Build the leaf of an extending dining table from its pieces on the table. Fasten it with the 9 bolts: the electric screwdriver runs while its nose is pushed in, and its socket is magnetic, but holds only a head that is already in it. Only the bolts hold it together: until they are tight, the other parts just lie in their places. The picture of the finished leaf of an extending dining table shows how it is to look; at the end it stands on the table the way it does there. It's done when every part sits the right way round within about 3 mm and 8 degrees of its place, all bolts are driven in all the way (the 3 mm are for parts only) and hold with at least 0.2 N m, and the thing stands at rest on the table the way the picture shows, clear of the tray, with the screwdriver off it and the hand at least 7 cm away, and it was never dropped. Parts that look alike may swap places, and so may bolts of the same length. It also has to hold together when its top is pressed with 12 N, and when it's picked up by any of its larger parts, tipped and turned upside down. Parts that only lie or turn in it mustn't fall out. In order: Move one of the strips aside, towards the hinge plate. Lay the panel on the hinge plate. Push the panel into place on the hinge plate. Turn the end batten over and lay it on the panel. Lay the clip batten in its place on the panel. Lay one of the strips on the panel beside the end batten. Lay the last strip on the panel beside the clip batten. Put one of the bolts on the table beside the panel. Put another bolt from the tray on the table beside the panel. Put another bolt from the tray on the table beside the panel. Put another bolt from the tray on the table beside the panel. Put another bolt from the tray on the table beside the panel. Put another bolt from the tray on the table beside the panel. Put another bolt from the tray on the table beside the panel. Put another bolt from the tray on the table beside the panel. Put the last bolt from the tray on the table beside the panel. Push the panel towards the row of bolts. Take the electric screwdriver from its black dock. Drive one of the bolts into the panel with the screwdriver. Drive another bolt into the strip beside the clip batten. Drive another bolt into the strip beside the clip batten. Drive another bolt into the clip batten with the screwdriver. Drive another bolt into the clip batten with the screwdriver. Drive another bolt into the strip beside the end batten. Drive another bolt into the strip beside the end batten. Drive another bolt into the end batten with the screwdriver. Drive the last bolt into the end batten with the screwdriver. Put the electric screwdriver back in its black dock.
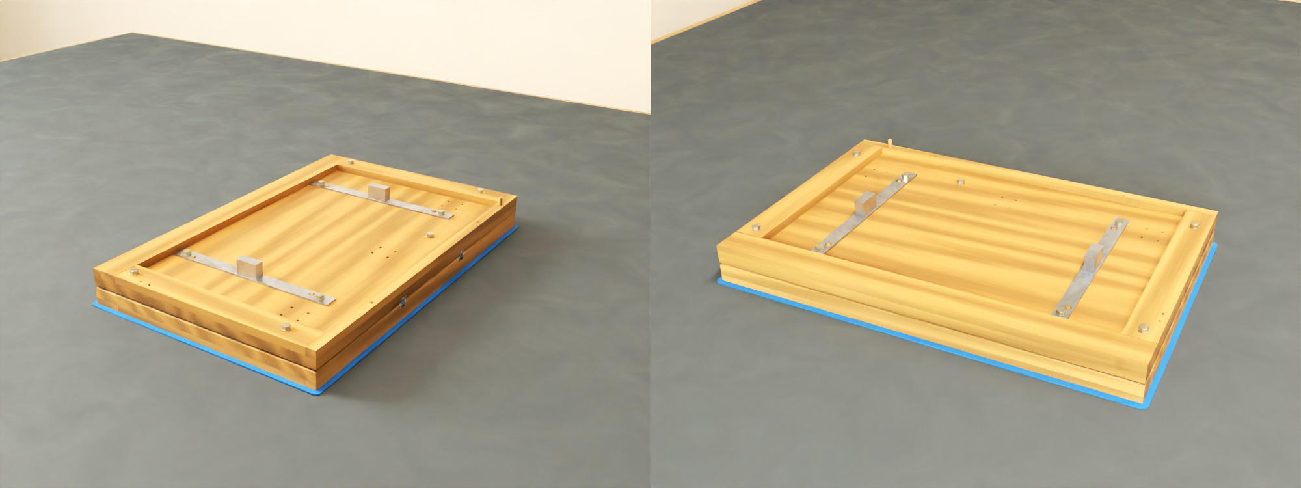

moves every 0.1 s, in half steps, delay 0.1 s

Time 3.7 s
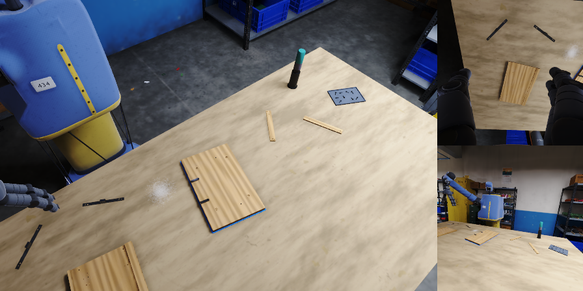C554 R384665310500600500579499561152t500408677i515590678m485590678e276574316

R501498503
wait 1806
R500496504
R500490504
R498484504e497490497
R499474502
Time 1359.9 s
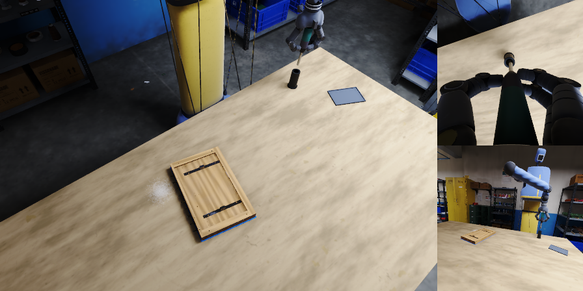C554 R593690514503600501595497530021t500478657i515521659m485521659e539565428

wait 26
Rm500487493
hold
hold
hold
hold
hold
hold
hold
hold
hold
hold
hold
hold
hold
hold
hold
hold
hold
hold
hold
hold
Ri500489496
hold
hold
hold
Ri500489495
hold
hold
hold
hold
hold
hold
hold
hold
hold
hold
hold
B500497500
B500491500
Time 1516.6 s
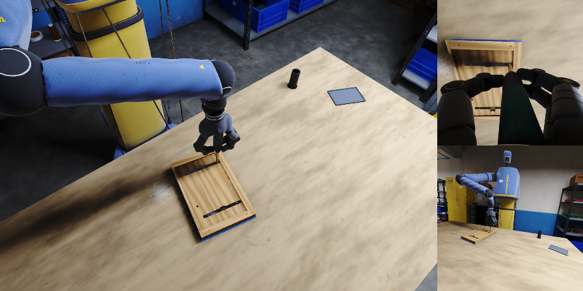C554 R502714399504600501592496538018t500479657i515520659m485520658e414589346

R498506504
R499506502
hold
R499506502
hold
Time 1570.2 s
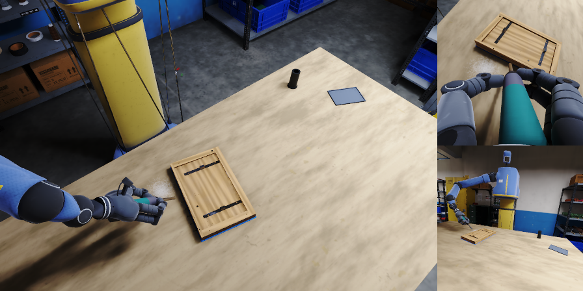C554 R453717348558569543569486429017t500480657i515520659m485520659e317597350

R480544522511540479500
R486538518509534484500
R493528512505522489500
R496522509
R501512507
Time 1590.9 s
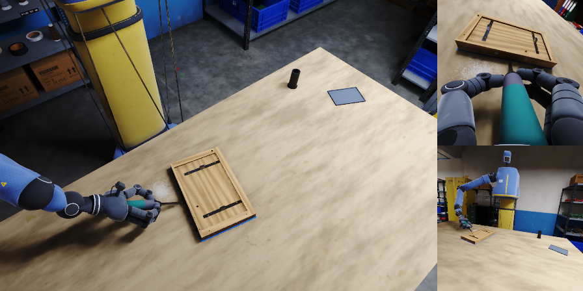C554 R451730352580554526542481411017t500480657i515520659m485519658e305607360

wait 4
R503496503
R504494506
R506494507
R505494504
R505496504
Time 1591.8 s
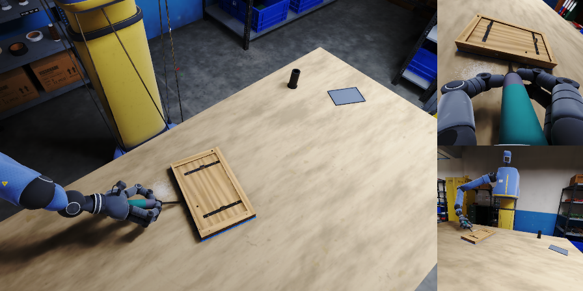C554 R452730353580554526542481411017t500480657i515520659m485519658e306607360

R505496504
R507496505
hold
R505496504
R505496504
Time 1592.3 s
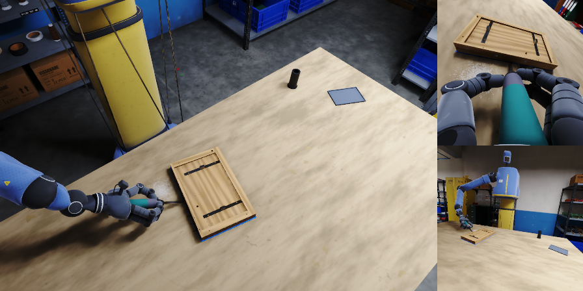C554 R453730353580554526542481411017t500480657i515520659m485519658e306608360

R505496504
R505498504
R505498504
R505498504502500501500
R505498504511508505500
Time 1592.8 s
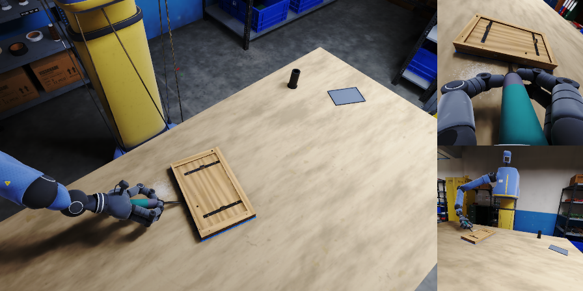C554 R454730353580554526542481411017t500480657i515519659m485519658e307608360

R507498505520514508500
R505498504496496498500
R503498503463474485500
R502498505474482489500
R504498506506504502500
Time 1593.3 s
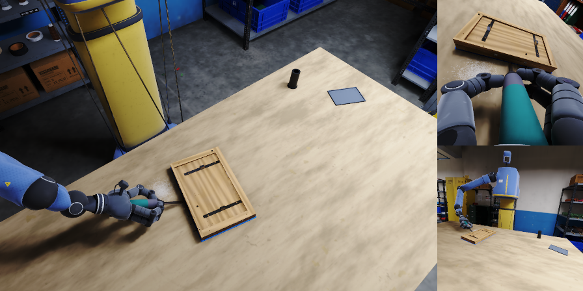C554 R454730353580554527546473415017t500480657i515520659m485519658e307608360

R502500505516510502500
R500504506510506496500
R500506504506502490500e506516507
R501506503505500487500
R503506503505500487500
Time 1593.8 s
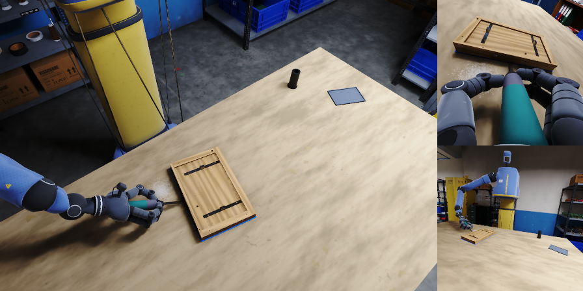C554 R453731353583549527541480411017t500480657i515519659m485519658e306610361

R502504505505500489500
R502502505504500491500
R500502504504500491500
hold
hold
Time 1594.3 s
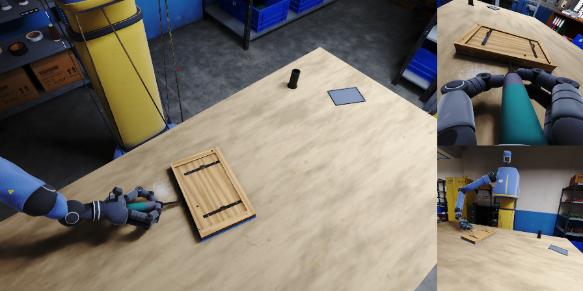C554 R453733353587539529539480410017t500480657i515519659m485519658e307615364

R500496504
R498496504
R490494498
R483492495
R477490493
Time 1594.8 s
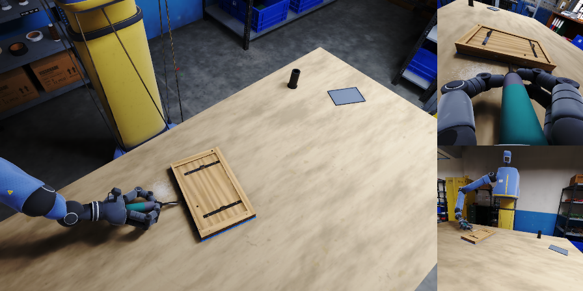C554 R451732353587539529539480410017t500480657i515520659m485519658e306615364

R478490495
R484492496
R492494499
hold
hold
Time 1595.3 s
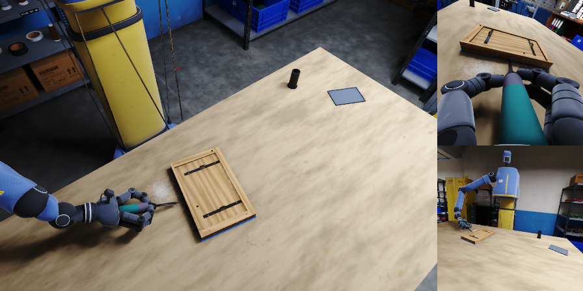C554 R447731351587539529539480410017t500480657i515520659m485519658e304613365

hold
R499496502
hold
hold
hold
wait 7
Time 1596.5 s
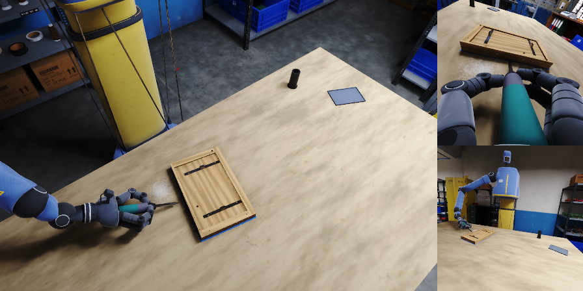C554 R447731351587539529539480410017t500480657i515520659m485519658e303613365

hold
hold
hold
hold
hold
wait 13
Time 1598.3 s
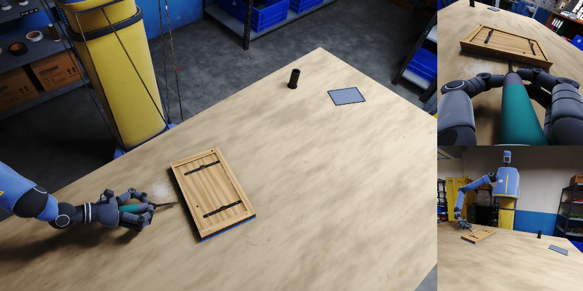C554 R447731351587539529539480410017t500480657i515520659m485519658e304613365

hold
hold
hold
hold
hold
Rm500489494
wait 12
R502490501497496501500
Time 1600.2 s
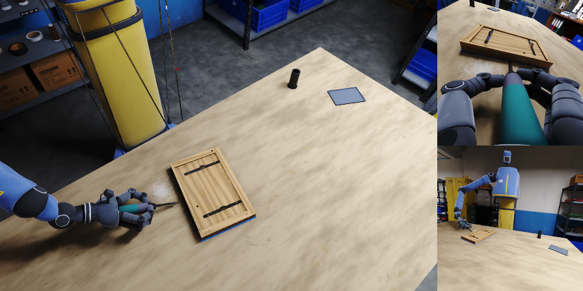C554 R447731351587539529539480410017t500480657i515520659m485519658e304613365

R507482499496492505500
R515468495493482512500
R523456492489472517500
R529446486484462524500e558460448
R533444488482454527500e575470448
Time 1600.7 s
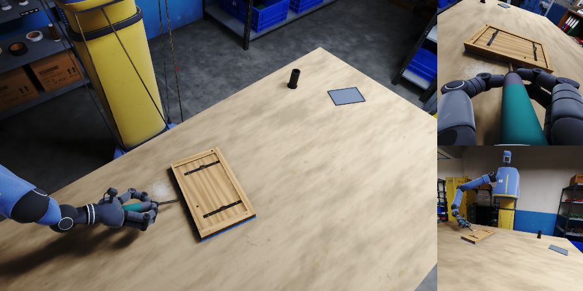C554 R451724349576551541557478421017t500480657i515520659m485519658e310605356

R535442499481452527500
R531446513479454526500
R528452527475454524500
R528452544473450524500
R531454558469446522500
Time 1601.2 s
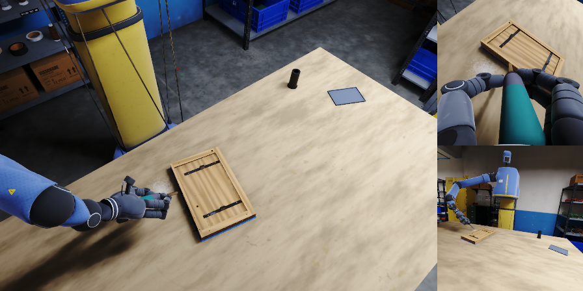C554 R458713354544573553587481455017t500480657i515520659m485519658e331594344

R531456567466446521500
R529464577465446516500
R526468586465446512500
R522476589464448509500
R520482588463448506500e598476486
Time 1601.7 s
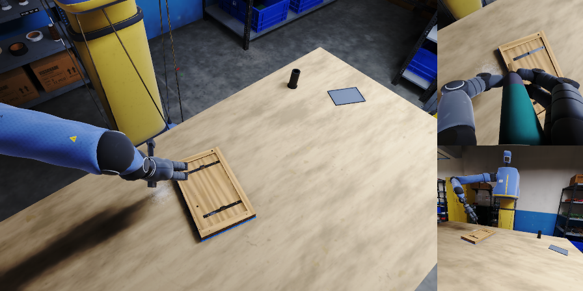C554 R464706371514590542599485499017t500480657i515520659m485519658e350586337

R519488586462448502500
R513492581462448498500
R506496576465448496500
R504498569466452493500
R503504555473460493500e554500505
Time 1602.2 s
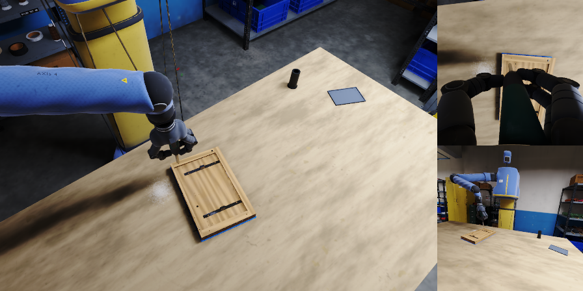C554 R467704390502599514588492547017t500480657i515519659m485519658e372583335

R501508539483474495500
R500510522490486498500
R499510508
R500504504
R501500503500500500500
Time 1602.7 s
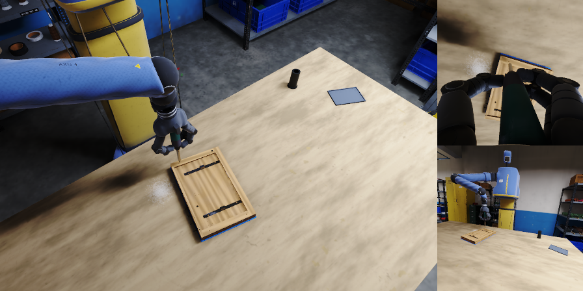C554 R467708396504600502578496562017t500480657i515519659m485519658e381584337

hold
hold
hold
hold
hold
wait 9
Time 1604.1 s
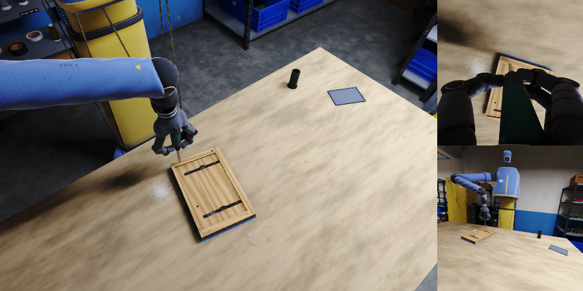C554 R467708396504600502578495562017t500480657i515519659m485519658e381584337

hold
hold
hold
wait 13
R498496504
R495498502
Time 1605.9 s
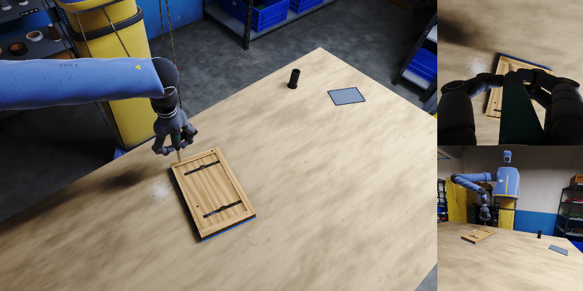C554 R467708396504600502578495562017t500480657i515519659m485519658e381584337

R492502503
R495504502
R497504503
R499504502
R502506501
